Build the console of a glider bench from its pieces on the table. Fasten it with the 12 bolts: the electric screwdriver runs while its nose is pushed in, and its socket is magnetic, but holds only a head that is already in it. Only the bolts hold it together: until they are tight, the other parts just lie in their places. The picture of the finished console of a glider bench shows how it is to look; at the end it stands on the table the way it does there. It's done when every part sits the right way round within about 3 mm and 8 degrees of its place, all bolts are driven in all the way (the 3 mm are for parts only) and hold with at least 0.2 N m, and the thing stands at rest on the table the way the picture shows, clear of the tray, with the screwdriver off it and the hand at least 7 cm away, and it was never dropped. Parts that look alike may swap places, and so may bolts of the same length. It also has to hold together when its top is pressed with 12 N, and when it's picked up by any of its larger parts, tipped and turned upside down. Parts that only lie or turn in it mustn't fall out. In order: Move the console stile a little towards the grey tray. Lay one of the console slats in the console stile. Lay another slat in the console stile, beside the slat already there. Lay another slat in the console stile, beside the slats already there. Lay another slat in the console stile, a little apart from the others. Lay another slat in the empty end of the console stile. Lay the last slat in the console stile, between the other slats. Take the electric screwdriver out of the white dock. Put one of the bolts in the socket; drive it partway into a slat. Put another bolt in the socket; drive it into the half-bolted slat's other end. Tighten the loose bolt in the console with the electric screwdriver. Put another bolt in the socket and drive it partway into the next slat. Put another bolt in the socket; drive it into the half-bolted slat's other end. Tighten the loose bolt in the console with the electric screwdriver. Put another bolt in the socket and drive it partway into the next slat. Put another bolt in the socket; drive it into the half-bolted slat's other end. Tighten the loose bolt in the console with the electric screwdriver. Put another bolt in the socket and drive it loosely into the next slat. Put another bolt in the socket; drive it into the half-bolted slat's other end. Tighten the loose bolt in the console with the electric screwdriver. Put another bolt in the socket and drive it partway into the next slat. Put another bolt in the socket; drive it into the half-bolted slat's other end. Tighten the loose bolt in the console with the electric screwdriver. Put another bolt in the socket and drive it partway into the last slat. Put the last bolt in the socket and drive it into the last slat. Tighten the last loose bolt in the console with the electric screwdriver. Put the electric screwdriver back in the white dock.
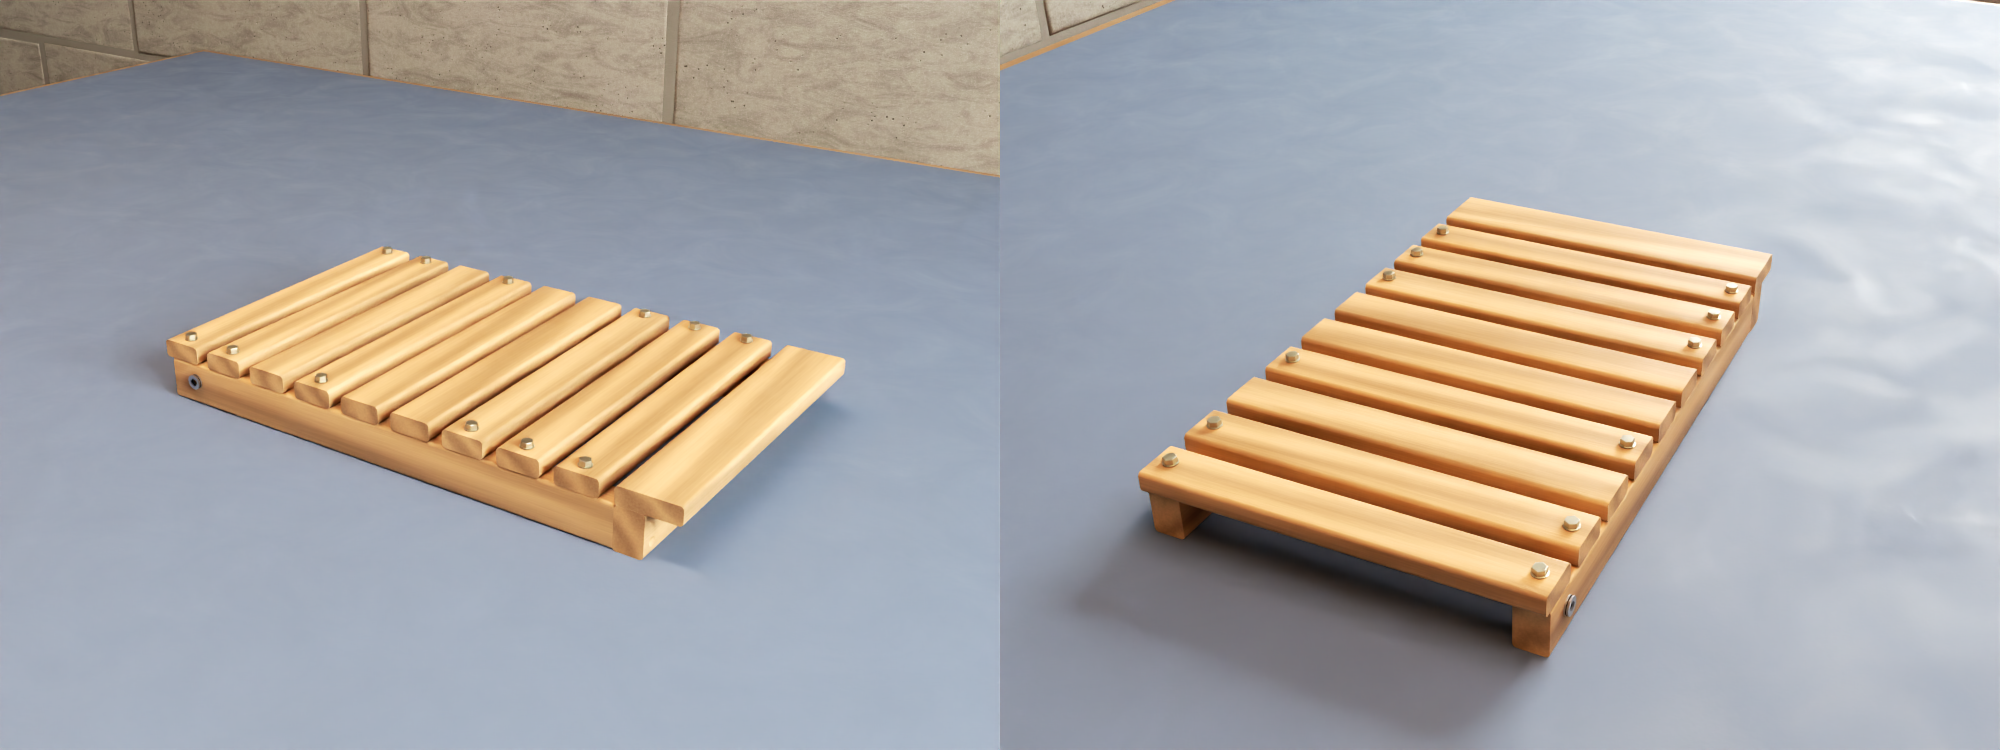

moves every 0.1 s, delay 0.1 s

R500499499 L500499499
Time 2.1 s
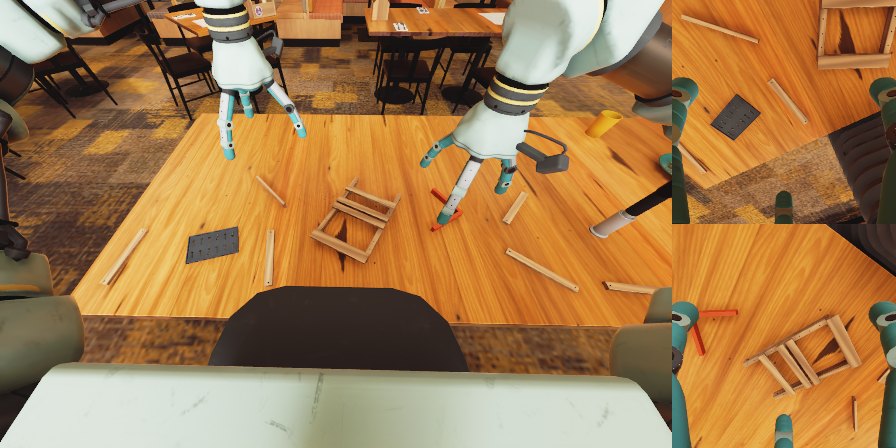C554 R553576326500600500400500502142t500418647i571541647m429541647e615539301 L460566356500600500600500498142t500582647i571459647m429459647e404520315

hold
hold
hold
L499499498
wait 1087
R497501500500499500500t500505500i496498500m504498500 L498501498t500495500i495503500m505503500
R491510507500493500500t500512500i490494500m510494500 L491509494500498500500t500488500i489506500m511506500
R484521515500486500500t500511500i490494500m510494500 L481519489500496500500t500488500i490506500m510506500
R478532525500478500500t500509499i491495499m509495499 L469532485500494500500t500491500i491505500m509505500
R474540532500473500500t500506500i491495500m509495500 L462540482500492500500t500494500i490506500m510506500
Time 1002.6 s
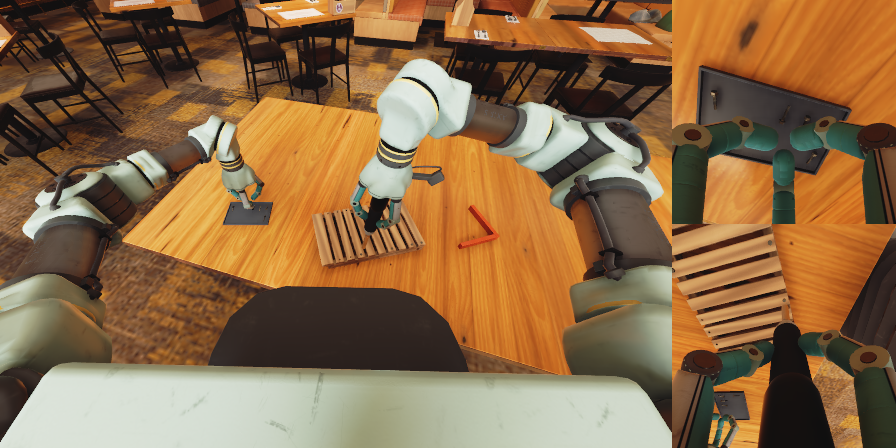C555 R515598328496600499448497414022t500483646i523509646m487509646e587553321 L427641375500600500569500572012t500514633i512493633m488493633e395574313

Rt501518490
Rt501518490
Rt501518491
Rt501518491
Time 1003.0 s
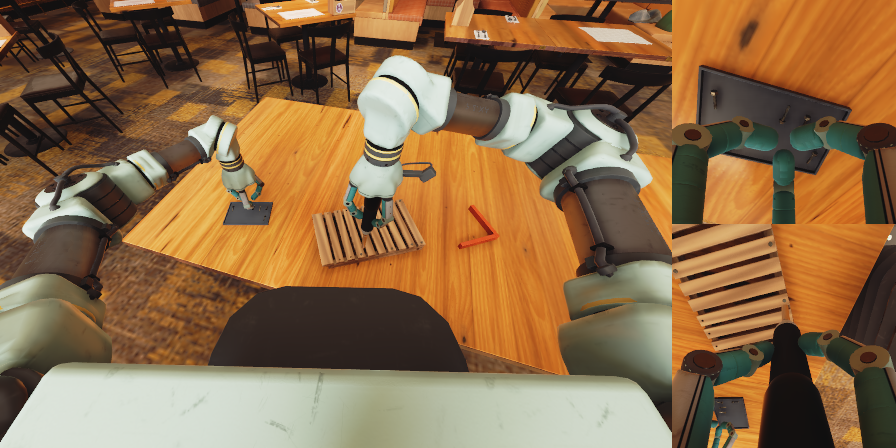C555 R515598328497600499448497414022t500483646i523509646m487509646e585552322 L427641375500600500569500572012t500514633i512493633m488493633e394574313

Rt501518490
R500498498t501518490
Rt501518490
Rt501518490
Rt501518490
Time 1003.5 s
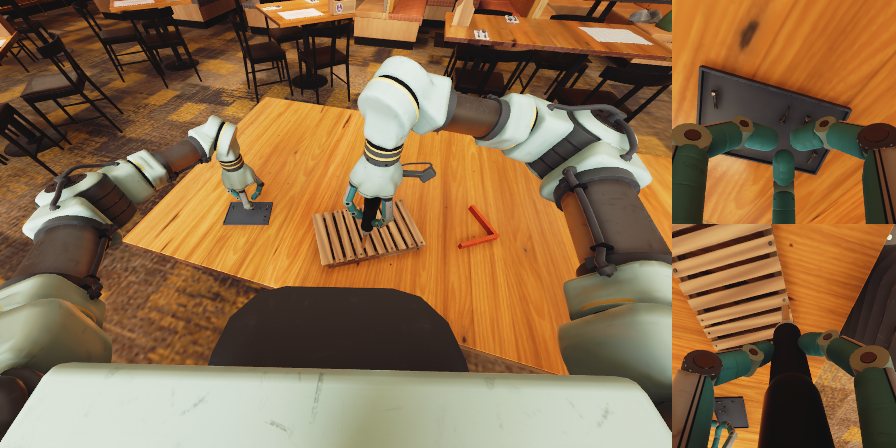C555 R515598328497600499449497414022t500483646i523509646m487509646e585552322 L427641375500600500569500572012t500514633i512493633m488493633e395574313

Rt501518490
Rt501518490
Rt501518490
Rt501518490
Rt501518490
Rt501518490
Rt501518490
Rt501518490
Rt501518490
Rt501518490
Rt501518490
Rt501518490
Rt501518490
Rt501518490
Rt501518490
Rt501518490
Rt501518490
Rt501518490
Rt501518491
Rt501518491
Rt501518490
Rt501518490
Rt501518490
Rt501518490
Rt501518490
Rt501518491
Rt501518491
Rt501518490
Rt501518490
Rt501518490
Rt501518491
Rt501518491
Rt501518490
Rt501518490
Rt501518490
Rt501518491m523489485
Rt501518491
Rt501518491
Rt501518490
Rt501518490
Rt501518490
Rt501518490
Rt501518491
Rt501518491
Rt501518490
Rt501518490
Rt501518490
Rt501518491
Rt501518491
Rt501518491
Rt501518490
Rt501518490
Rt501518490
Rt501518491
Rt501518491
Rt501518491
Rt501518490
Rt501518490
Rt501518490
Rt501518491
Rt501518491
Rt501518491
Rt501518490
Rt501518490
Rt501518491
Rt501518491
Rt501518491
Rt501518491
Rt501518490
Rt501518490
Rt501518491
Rt501518491
Rt501518491
Rt501518491
Rt501518490
Rt501518490
Rt501518490
Rt501518491
Rt501518491
Rt501518491
Rt501518490
Rt501518490
Rt501518490 L500500499
Rt501518490 L499509498
Rt501518490 L499518497500501500500
Rt501518490 L499523497
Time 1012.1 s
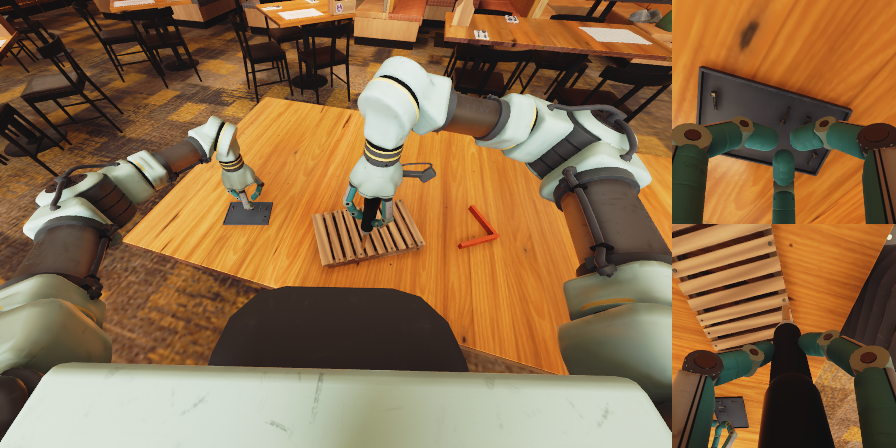C555 R515598328497600499449497414022t500483646i523509646m487509646e585552322 L427643375500600500569500572012t500514633i512493633m488493633e395576312

Rt501518490 L500521498
Rt501518490i470486482 L500515498
Rt501518490 L500509498
Rt501518490 L500506498
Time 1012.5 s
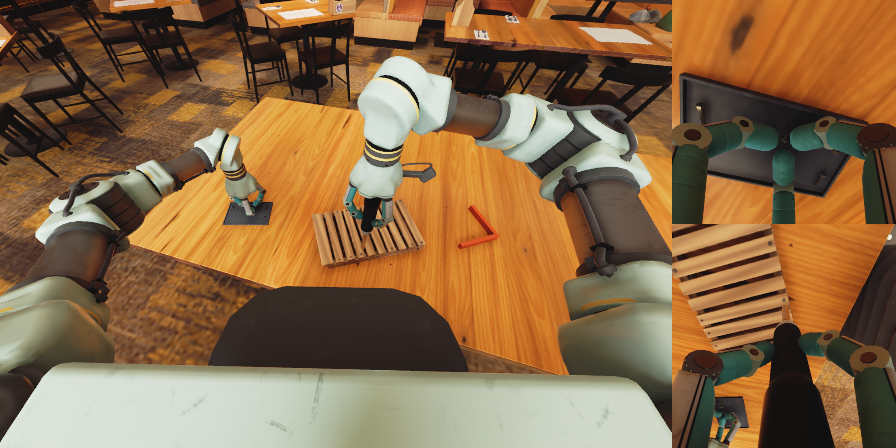C555 R515598328497600499448497414022t500483646i523509646m487509646e585552321 L426650375500600500570500572012t500514633i512493633m488493633e396579312

Rt501518490 L500505498
Rt501518490 L500505498
Rt501518490
Rt501518490 Lt500502503
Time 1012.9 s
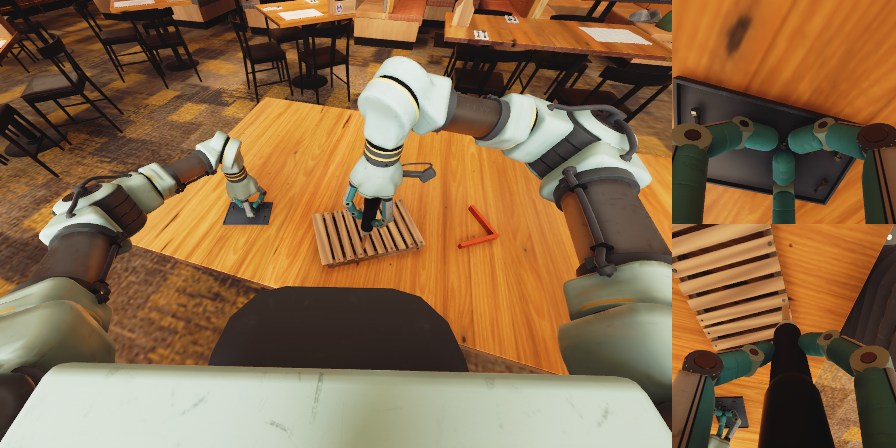C554 R515598328497600499449497414022t500483646i523509646m487509646e585553322 L426651375500600500570500572011t500512630i512493633m488493633e396580312

Rt501518490
Rt501518490 Lt500498503i495503500m504503500
Rt501518490
Rt501518490 Lm504503500
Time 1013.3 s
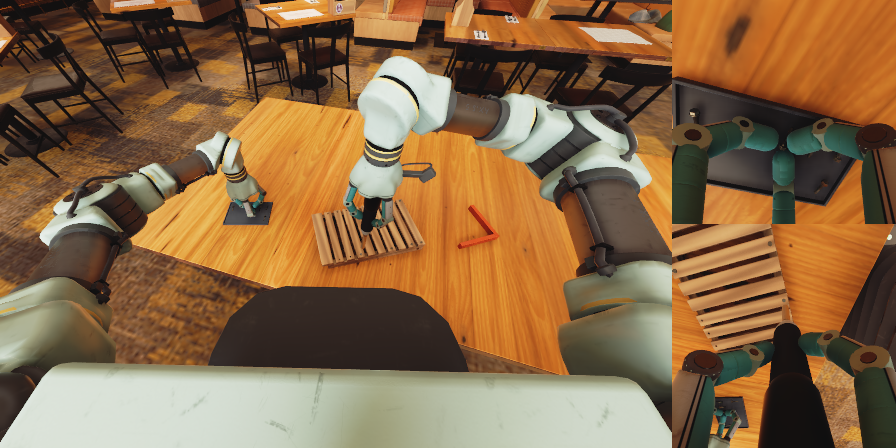C554 R515598328497600499449497414022t500483646i523509646m487509646e585553322 L426651375500600500570500572005t500509630i509495633m490494633e396580312

Rt501518490 Lt500499503i495503500m499500500
Rt501518490 Lt500499503i499500500
Rt501518490 Lt500499503
Rt501518490 Lt500498503m500500499
Rt501518490
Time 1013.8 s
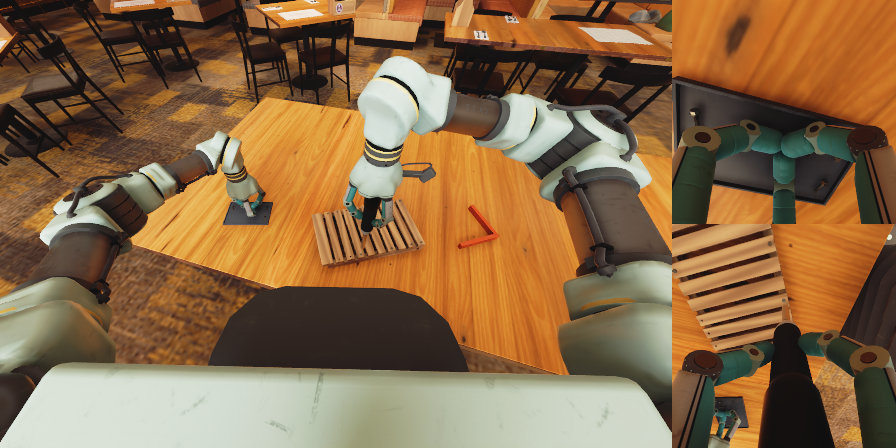C554 R515598328497600499448497414022t500483646i523509646m487509646e585553322 L426651375500600500570500572002t500505630i508494634m489494633e396579312

Rt501518490 Lt500503502i498503498m503501498
Rt501518490 Lt500502501i495505496m505503497
Rt501518490 L499499497t500501500i493506494m507504495
Rt501518490 L499490497i495505496m505502497
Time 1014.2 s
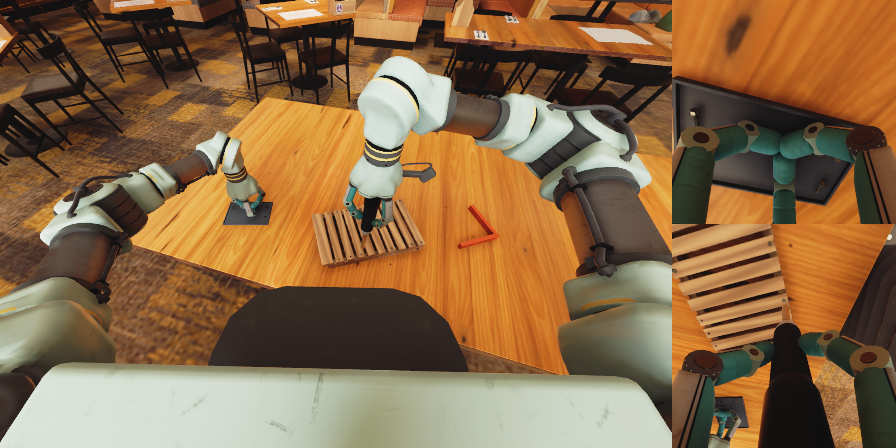C554 R515598328497600499449497414022t500483646i523509646m487509646e585553322 L426651375500600500570500572001t500506629i507495633m490495632e396579312

Rt501518490 L499482497i495504496m505502497
Rt501518490 L499476498t500498499i494504496m505502497
Rt501518490 L500478498i494504495m505503496
Rt501518490 Lt500497499i493504495m506504496
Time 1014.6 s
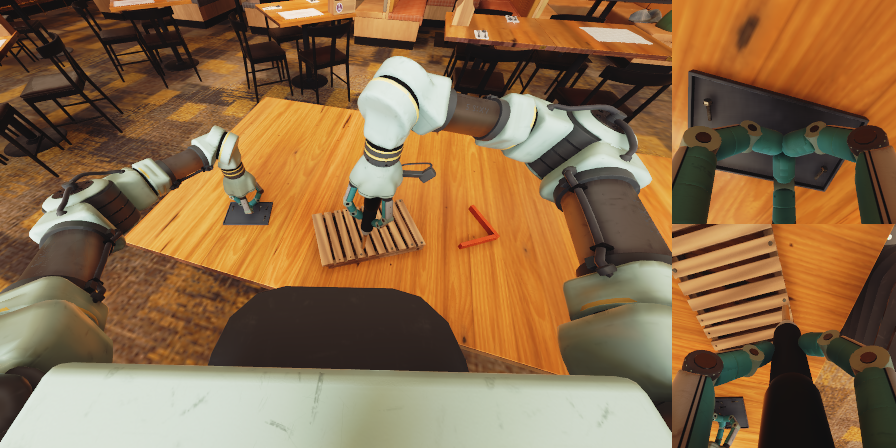C555 R515598328497600499449497414022t500483646i523509646m487509646e585552321 L426645375500600500570500572001t500507630i506496632m491495632e394576312

Rt501518490
Rt501518490
Rt501518490 Lt500497498
Rt501518490
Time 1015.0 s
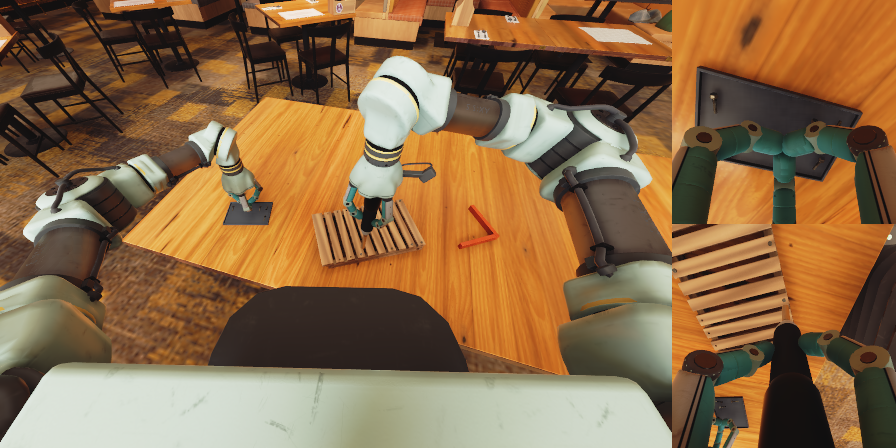C555 R515598328497600499449497414022t500483646i523509646m487509646e585552321 L426644374500600500570500572000t500507631i506496633m491495632e394575312

Rt501518490
Rt501518490
Rt501518490
Rt501518490
Rt501518490
Rt501518490
Rt501518490
Rt501518490
Rt501518490
Rt501518490
Rt501518490
Rt501518490 L502498496500495500500
Rt501518490 L506498489500482500500m505504496
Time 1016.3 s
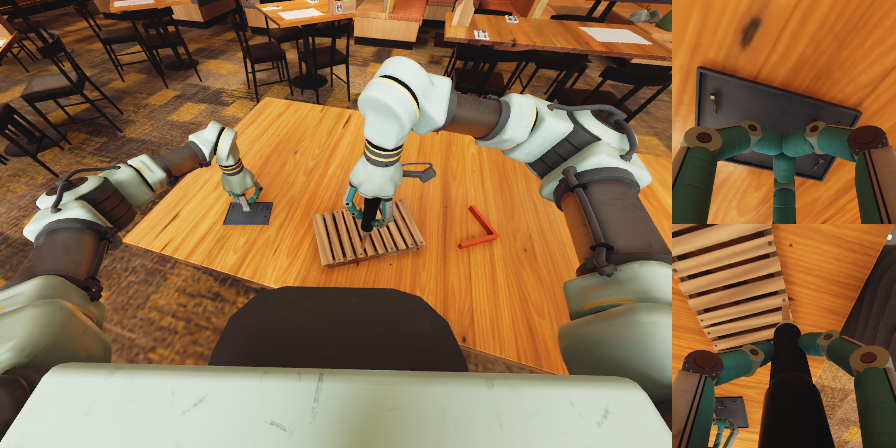C555 R515598328497600499449497414022t500483646i523509646m487509646e585552322 L426644374500600500569500572000t500507631i506496633m491495632e394575312

Rt501518490 L511498482500468500500e496512493
Rt501518490 L514499476500458500500
Rt501518490 L515500474500454500500
Rt501518490 L515500474500453500500
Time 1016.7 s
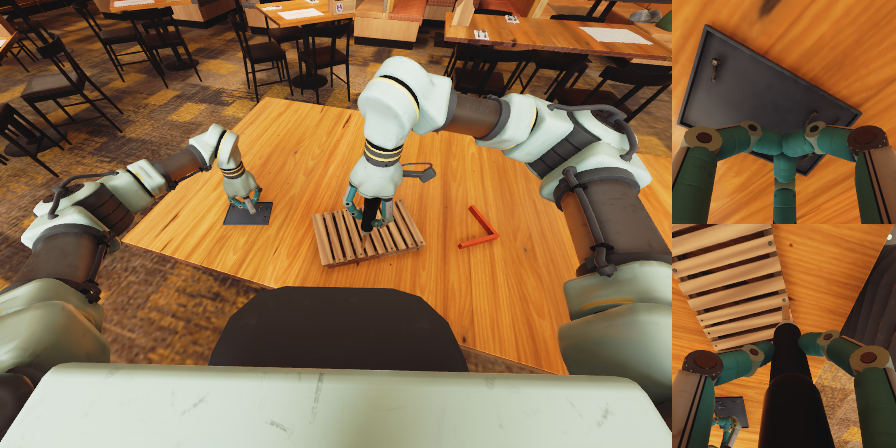C555 R515598328497600499449497414022t500483646i523509646m487509646e585552322 L429644369500600500540500592000t500507631i506496633m491496632e391579309

Rt501518490 L515500475500452500500
Rt501518490 L515500475500452500500
Rt501518490 L516500474500452500500e499511493
Rt501518490e499503501 L517499474500452500500
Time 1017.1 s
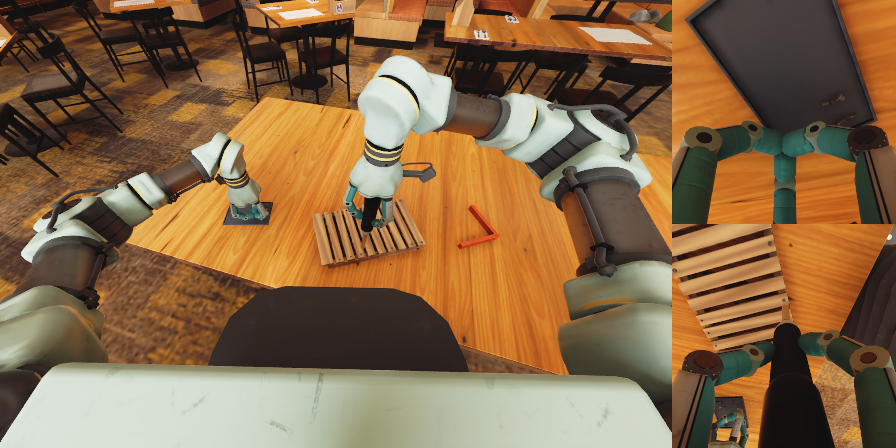C555 R515598328497600499449497414022t500483646i523509646m487509646e585552322 L435645360500600500479500598000t500507631i506496633m491496632e390584305

Rt501518490 L518499474500452500500e499505496
Rt501518490 L518500474499452500500e499502498
Rt501518490 L517498475500452500500
Rt501518490 L517498476500452500500e501503499
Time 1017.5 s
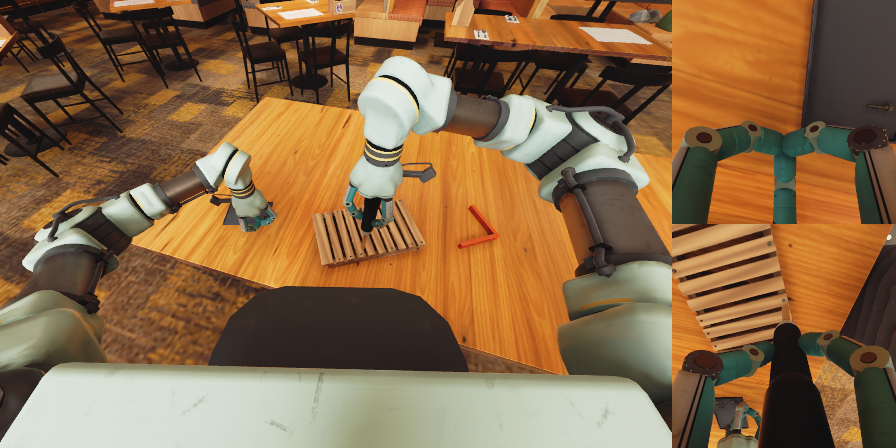C555 R515598328497600499448497414022t500483646i523509646m487509646e585553322 L440645352500600500436500577000t500507631i506496633m491496632e389586304

Rt501518490 L516501476500453500500e501505499
Rt501518490 L514506478499456500500e502504500
Rt501518490 L512512481499463500500
Rt501518490 L508516487499476500500
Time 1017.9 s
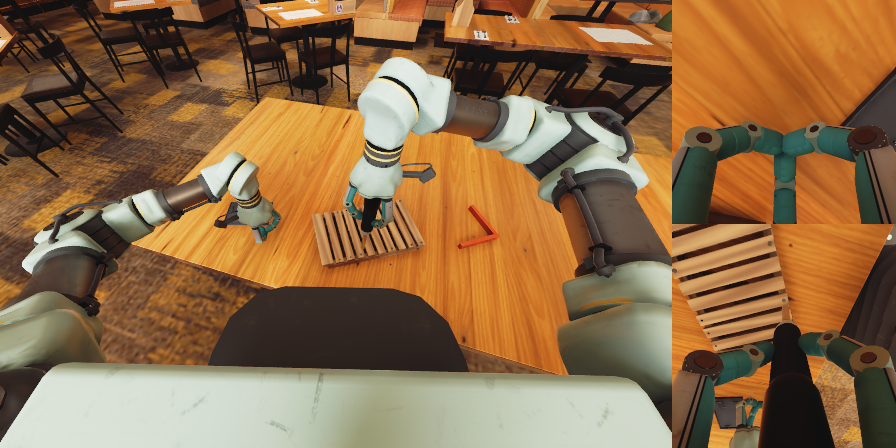C554 R515598328497600499449497414022t500483646i523509646m487509646e585553322 L445646345500600500406500534000t500507631i506496633m491496632e388587303

Rt501518490 L505515493500488500500i496503496m504502497
Rt501518490 L502509497t500499499i499501499m501501499
Rt501518490 Lt500501500i501499500m499499500
Rt501518490 L500500499t500503500i502499500m498499500
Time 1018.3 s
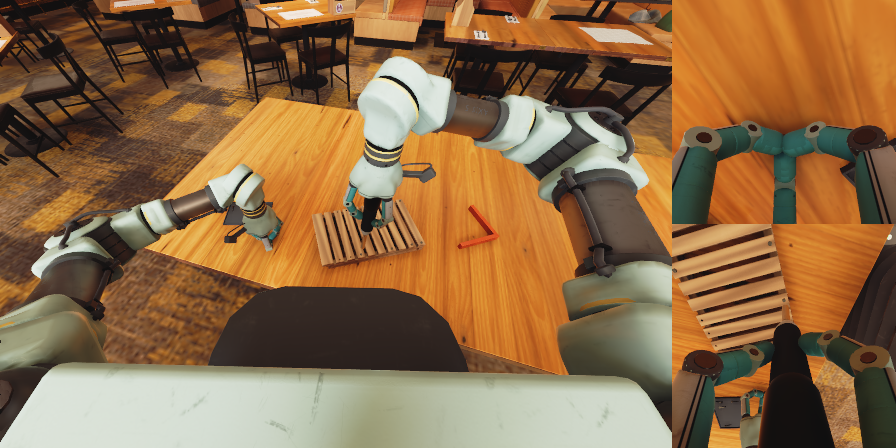C555 R515598328497600499449497414022t500483646i523509646m487509646e585553322 L446651343500600500402500519001t500507631i506496633m491496632e389591302

Rt501518490 Lt500504500i504498500m496498500
Rt501518490 Lt500506501i506497500m497498500
Rt501518490 Lt500505501
Rt501518490 Lt500504501
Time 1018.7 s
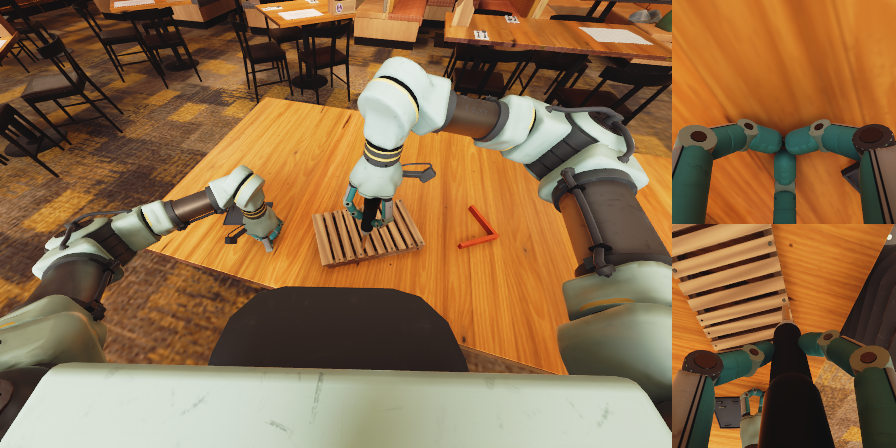C554 R515598328497600499449497414022t500483646i523509646m487509646e585553322 L446651343500600500402500519011t500513631i511493632m487493632e389591302

Rt501518490 Lt500502501
Rt501518490i470487482
Rt501518490 L501496499500501500500m500499500
Rt501518490 L500490499500504500500
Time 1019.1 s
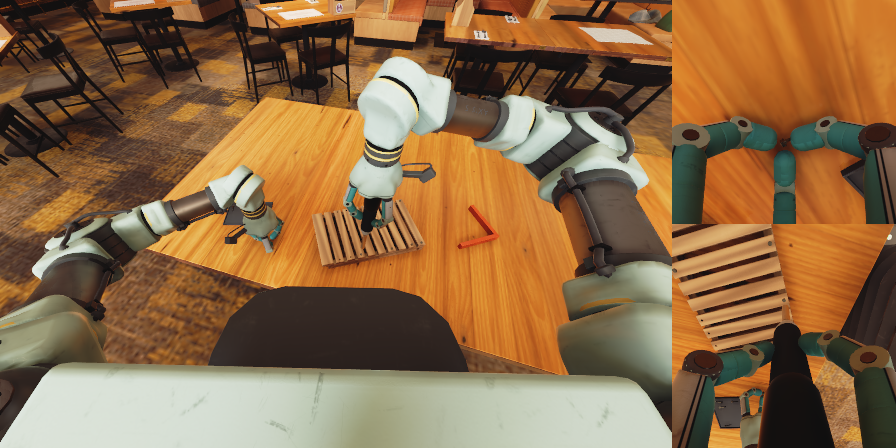C555 R515598328497600499449497414022t500483646i523509646m487509646e585553322 L446651343500600500402500520014t500515632i513492632m487493632e389591302

Rt501518490 L500484498500512500500
Rt501518490i470486482 L499485498500528500500
Rt501518490m523490485 L499489497500544500500
Rt501518490 L498494497500554500500
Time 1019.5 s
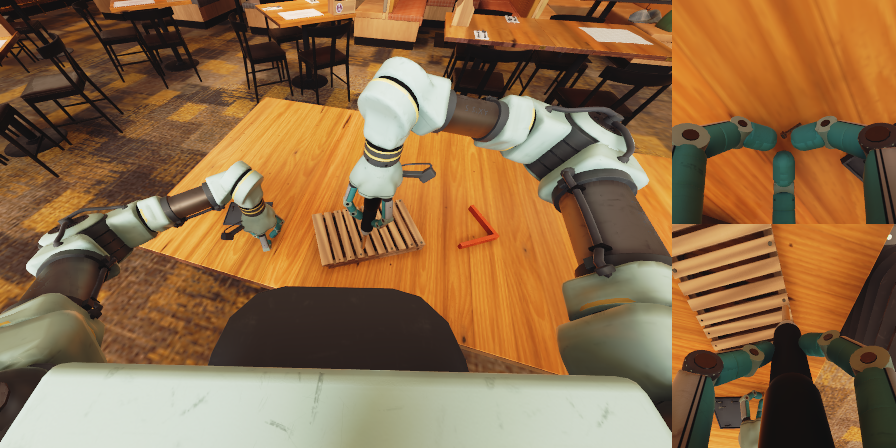C555 R515598328497600499448497414022t500483646i523509646m487509646e585553322 L446648342500600500407500538014t500515632i513492632m487492632e388586303

Rt501518490 L498496497500558500500
Rt501518490 L499496497500559500500
Rt501518490 L499495497500559500500
Rt501518490 L499495496500559500500
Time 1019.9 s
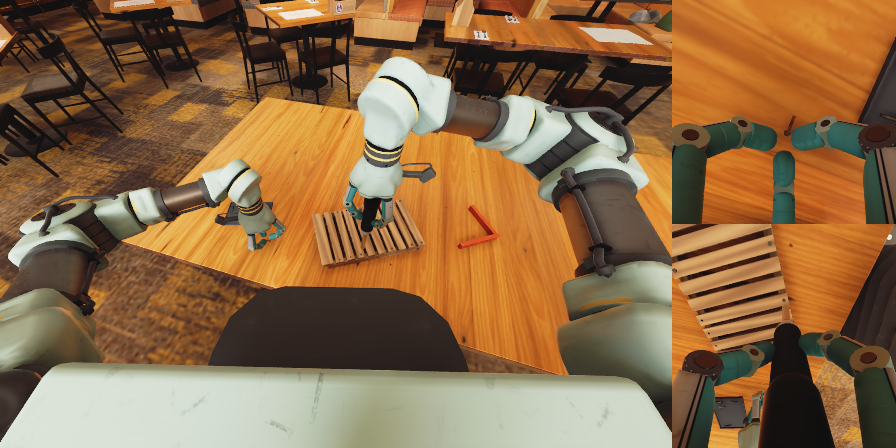C555 R515598328497600499449497414022t500484646i523509646m487509646e585553322 L445646342500600500450500587014t500515632i513492632m487492632e386580304

Rt501518490 L498495496500559500500
Rt501518490 L498496496500559500500
Rt501518490 L498496497500559500500
Rt501518490 L499496497500559500500
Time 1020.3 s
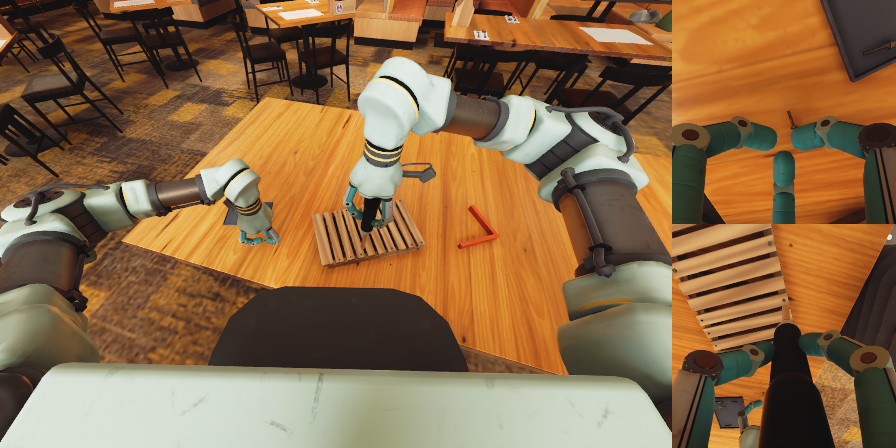C555 R515598328497600499449497414022t500484646i523509646m487509646e585553322 L445645341500600500516500599014t500515632i513492632m487492632e385574306

Rt501518490 L499496497500559500500
Rt501518490 L499497496500559500500
Rt501518490 L499497496500559500500
Rt501518490 L498496497500559499500
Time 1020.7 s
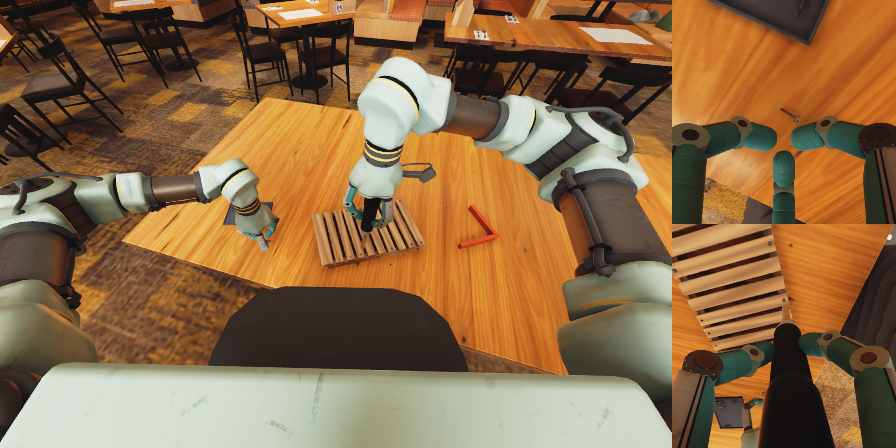C555 R515598328497600499449497414022t500484646i523509646m487509646e585553322 L444645340500600500575500566014t500515632i513492632m487492632e385569307

Rt501518490 L498495497500559499500
Rt501518490 L498495497500559500500
Rt501518490 L499495497500554500500
Rt501518490 L500496497500537500500
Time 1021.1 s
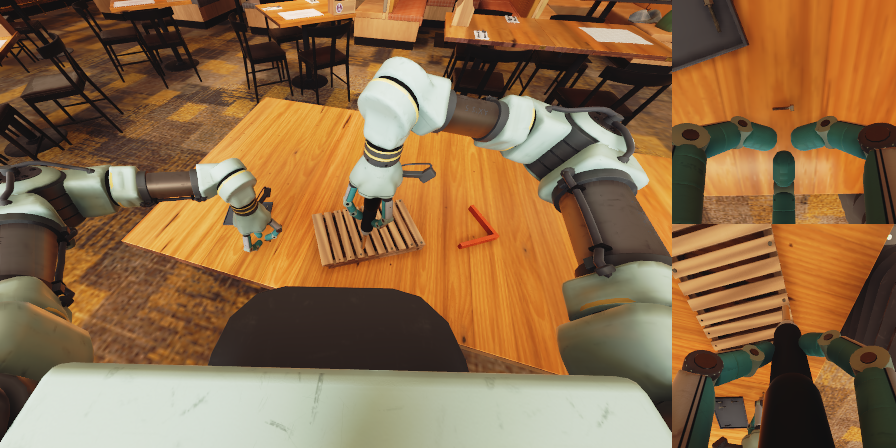C555 R515598328497600499449497414022t500484646i523509646m487509646e585553322 L443644340500600500600500504014t500515632i513492632m487492632e384563307

Rt501518490 L500497498
Rt501518490
Rt501518490
Rt501518490
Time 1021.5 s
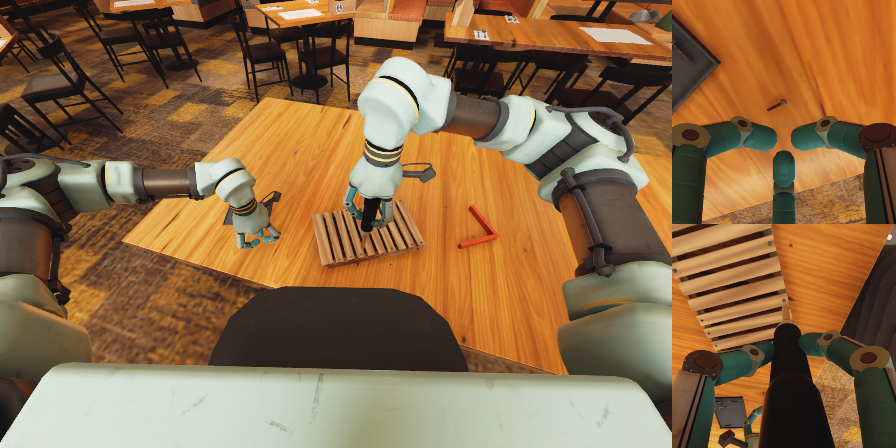C555 R515598328497600499449497414022t500484646i523509646m487509646e585553322 L443643339501600500598499480014t500515632i513492632m487492632e384562307

Rt501518490
Rt501518490
Rt501518490
Rt501518490
Rt501518490
Rt501518490
Rt501518490
Rt501518490
Rt501518490
Rt501518490
Rt501518490
Rt501518490
Rt501518490
Rt501518490
Rt501518490
Rt501518490
Rt501518490
Rt501518490
Rt501518490
Rt501518490m523489486
Rt501518490
Rt501518490
Rt501518490
Rt501518490 L503497502t500499499i499501499m501501499
Rt501518490 L508494509500502500500t500497499i496503498m504502498
Rt501518490 L511492514501503501500t500495497i494504496m506504496
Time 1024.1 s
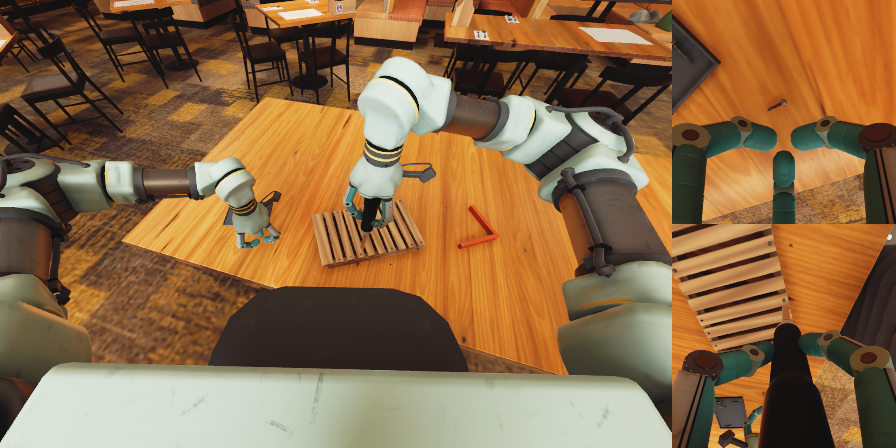C554 R515598328497600499449497414022t500484646i523509646m487509646e585553322 L444643340501600500598499480011t500514632i512493632m488493631e385562308

Rt501518490 Li494503497m506503497
Rt501518490 L505496505t500502501i502498502m498499502
Rt501518490 L502498501500500500500
Rt501518490m523489485 L501498499
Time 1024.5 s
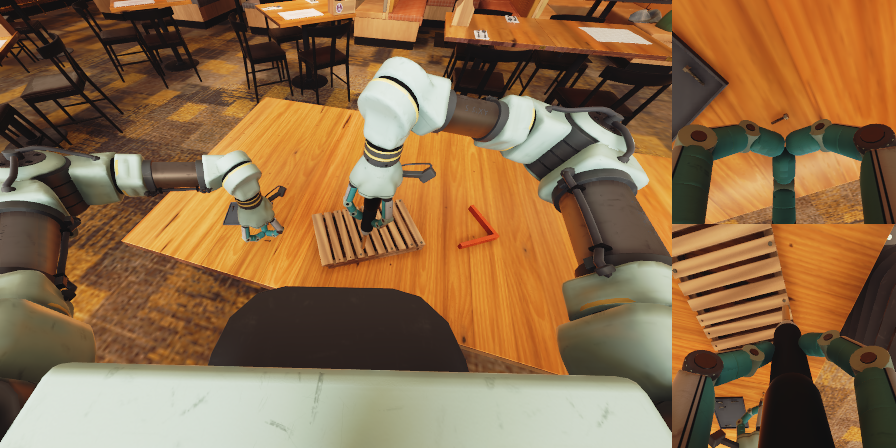C555 R515598328497600499448497414022t500484646i523509646m487509646e585553322 L446642343500600500598500478008t500513631i510494632m490494631e387561310

Rt501518490 Lt500501501i502499501
Rt501518490
Rt501518490
Rt501518490
Rt501518490
Rt501518490
Rt501518490
Rt501518490
Rt501518490
Rt501518490
Rt501518490
Rt501518490
Rt501518490
Rt501518490
Rt501518490
Rt501518490
Rt501518490 L500503499
Rt501518490 L500511500500499500500
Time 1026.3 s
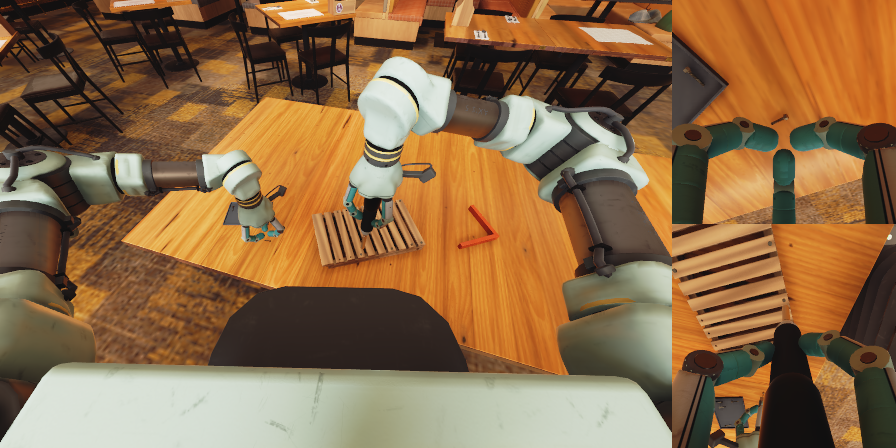C555 R515598328497600499449497414022t500484646i523509646m487509646e585553322 L446642344500600500598500478011t500514632i512493632m488493632e388561310

Rt501518490 L500519500500498500500
Rt501518490 L500522500
Rt501518490 L500521500
Rt501518490 L501515499
